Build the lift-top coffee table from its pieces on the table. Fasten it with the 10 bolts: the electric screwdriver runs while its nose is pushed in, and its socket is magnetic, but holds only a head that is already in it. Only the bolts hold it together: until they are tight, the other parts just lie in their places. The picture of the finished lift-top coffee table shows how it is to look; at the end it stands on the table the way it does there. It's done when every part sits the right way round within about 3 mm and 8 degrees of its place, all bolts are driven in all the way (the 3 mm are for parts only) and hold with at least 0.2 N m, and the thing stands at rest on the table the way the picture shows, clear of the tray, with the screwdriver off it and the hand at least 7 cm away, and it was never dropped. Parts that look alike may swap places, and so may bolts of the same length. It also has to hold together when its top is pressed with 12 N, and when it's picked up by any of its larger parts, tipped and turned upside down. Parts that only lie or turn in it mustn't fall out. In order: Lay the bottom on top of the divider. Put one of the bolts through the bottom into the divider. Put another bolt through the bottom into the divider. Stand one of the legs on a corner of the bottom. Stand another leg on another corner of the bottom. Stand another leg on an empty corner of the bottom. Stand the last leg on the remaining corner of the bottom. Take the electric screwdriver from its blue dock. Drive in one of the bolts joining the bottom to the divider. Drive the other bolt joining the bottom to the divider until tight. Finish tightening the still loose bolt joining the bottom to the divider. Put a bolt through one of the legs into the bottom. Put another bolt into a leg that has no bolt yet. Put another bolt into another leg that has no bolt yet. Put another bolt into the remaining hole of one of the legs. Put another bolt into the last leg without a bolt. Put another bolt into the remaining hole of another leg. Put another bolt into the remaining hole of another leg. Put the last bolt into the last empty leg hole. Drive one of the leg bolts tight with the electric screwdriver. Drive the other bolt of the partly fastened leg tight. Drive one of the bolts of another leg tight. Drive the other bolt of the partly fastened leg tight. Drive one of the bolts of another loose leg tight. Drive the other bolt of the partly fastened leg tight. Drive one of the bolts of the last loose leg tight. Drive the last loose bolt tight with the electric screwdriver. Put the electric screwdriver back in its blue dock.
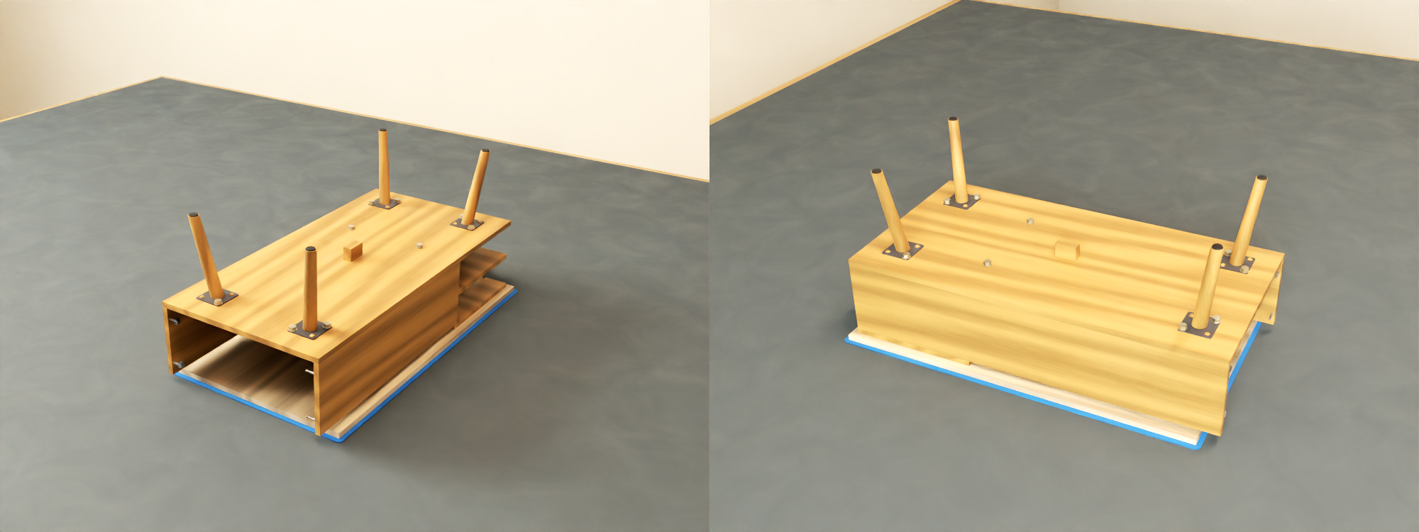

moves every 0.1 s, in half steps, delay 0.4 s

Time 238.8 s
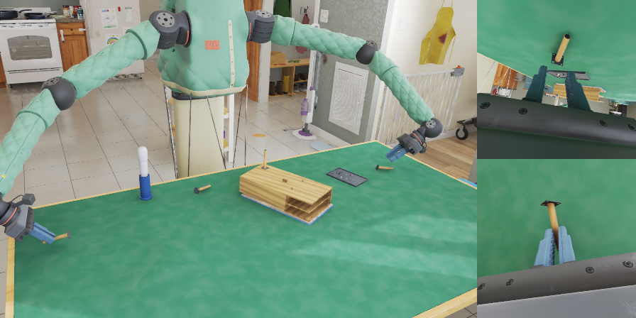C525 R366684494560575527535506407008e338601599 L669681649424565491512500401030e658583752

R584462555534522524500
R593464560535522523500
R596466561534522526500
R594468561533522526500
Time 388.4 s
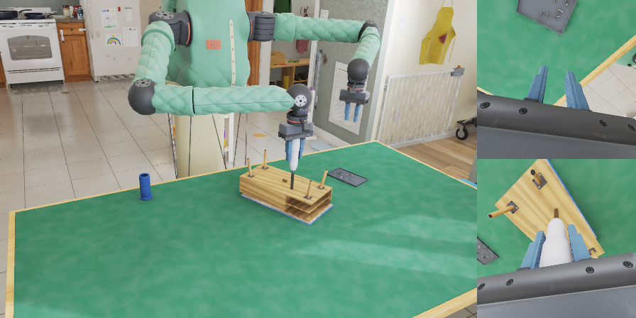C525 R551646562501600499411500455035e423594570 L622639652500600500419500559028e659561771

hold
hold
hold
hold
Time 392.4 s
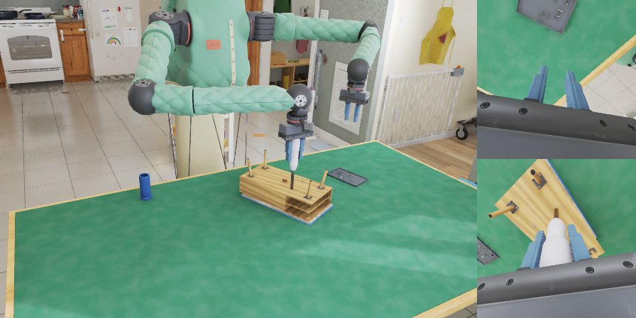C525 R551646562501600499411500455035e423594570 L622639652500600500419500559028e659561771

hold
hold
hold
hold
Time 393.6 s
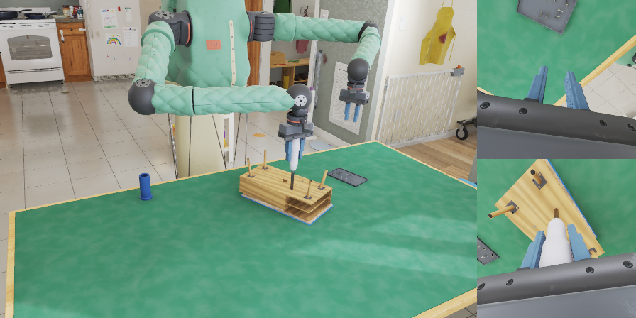C525 R551646562501600499411500455035e423594570 L622639652500600500419500559028e659561771

hold
hold
hold
hold
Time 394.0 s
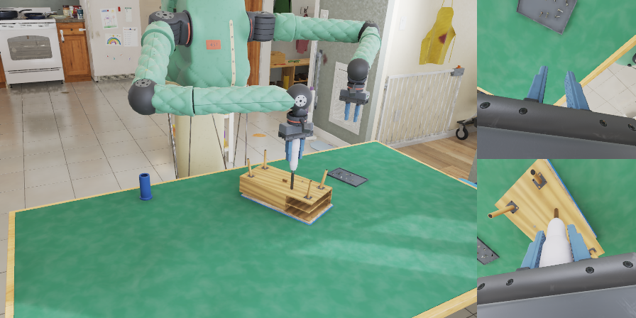C525 R551646562501600499411500455035e423594570 L622639652500600500419500559028e659561771

hold
hold
hold
hold
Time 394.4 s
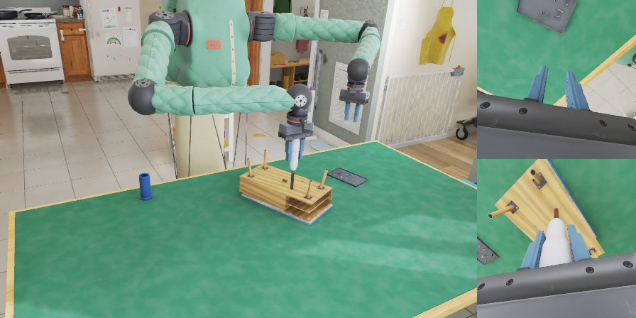C525 R551646562501600499411500455035e423594570 L622639652500600500419500559028e659561771

hold
hold
R496504502
hold
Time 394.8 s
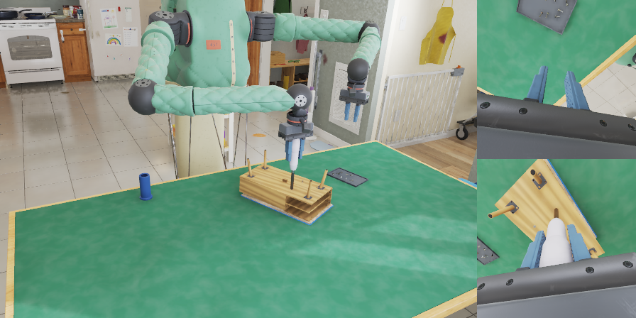C525 R551646562501600499411500455035e423594570 L622639652500600500419500559028e659561771

R498504501
hold
hold
R496504502
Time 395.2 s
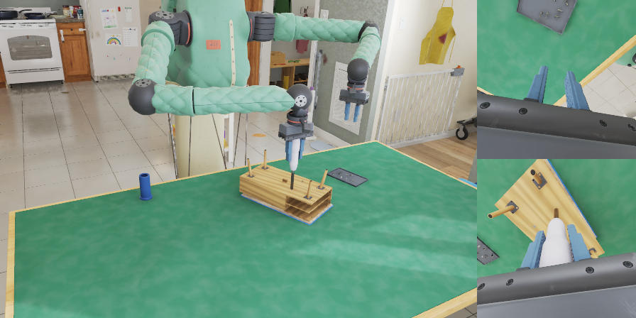C525 R551646562501600499411500455035e423594570 L622639652500600500419500559028e659561771

hold
R496504500
hold
hold
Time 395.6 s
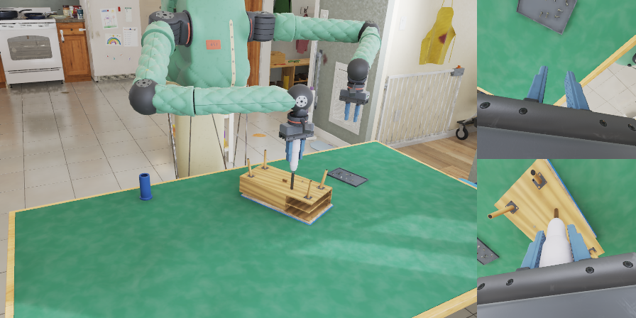C525 R551646562500600500411500454035e424594570 L622639652500600500419500559028e659561771

R496504502
hold
hold
hold
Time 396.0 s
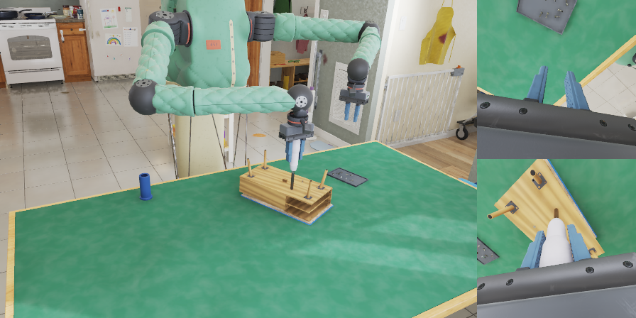C525 R551646562500600500411500454035e424594570 L622639652500600500419500559028e659561771

hold
hold
hold
hold
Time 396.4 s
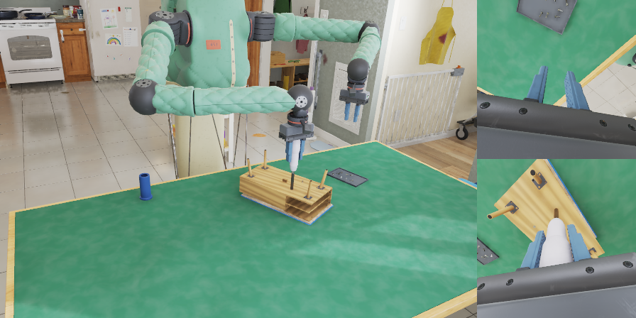C525 R551646562500600500411500454035e424594570 L622639652500600500419500559028e659561771

hold
hold
hold
hold
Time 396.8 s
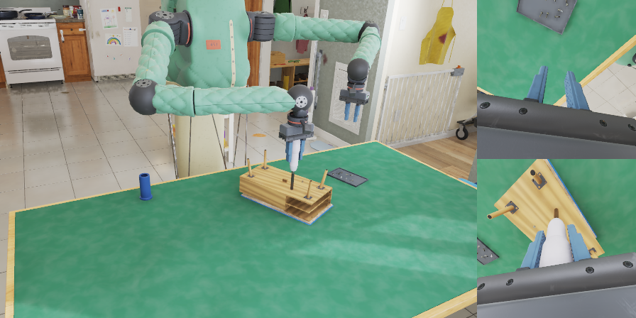C525 R551646562500600500411500454035e424594570 L622639652500600500419500559028e659561771

hold
hold
hold
hold
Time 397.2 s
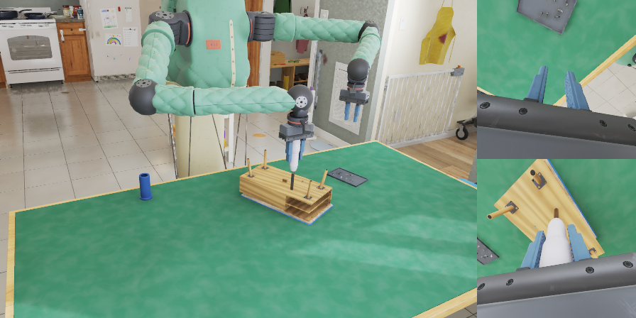C525 R551646562500600500411500454035e424594570 L622639652500600500419500559028e659561771

hold
hold
hold
hold
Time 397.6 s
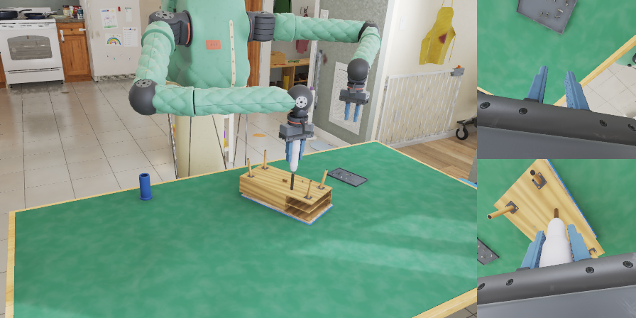C525 R551646562500600500411500454035e424594570 L622639652500600500419500559028e659561771

hold
hold
hold
hold
hold
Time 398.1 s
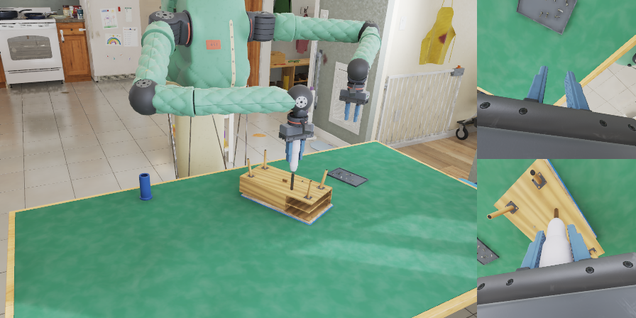C525 R551646562500600500411500454035e424594570 L622639652500600500419500559028e659561771

hold
hold
hold
hold
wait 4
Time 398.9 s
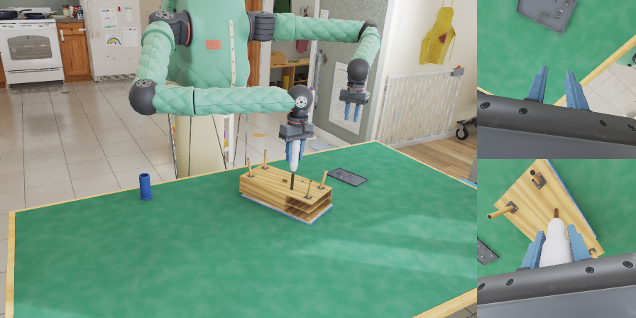C525 R551646562500600500411500454035e424594570 L622639652500600500419500559028e659561771

hold
hold
hold
hold
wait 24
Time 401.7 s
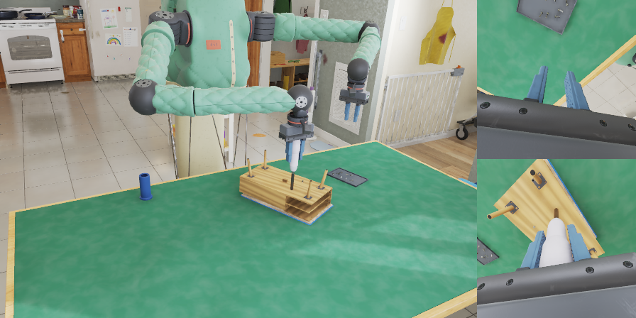C525 R551646562500600500411500454035e424594570 L622639652500600500419500559028e659561771

hold
hold
hold
hold
hold
